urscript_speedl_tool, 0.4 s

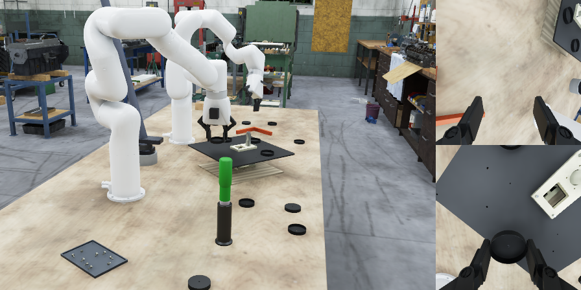R 4 442 1560, 2 100 8, 98 -1 -21, 51. L 177 430 2080, -11 82 -56, -57 -51 -65, 71. Camera 596, 1 29 96, 100 -2 0

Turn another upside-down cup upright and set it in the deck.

speedl(in_tool([-0.013, -0.027, 0.055, 0.01, -0.13, 0.00]), a=5) # right
rq_move(136) # right
speedl(in_tool([-0.135, -0.173, -0.056, 0.54, -0.31, 0.26]), a=5) # left
rq_move(51) # left
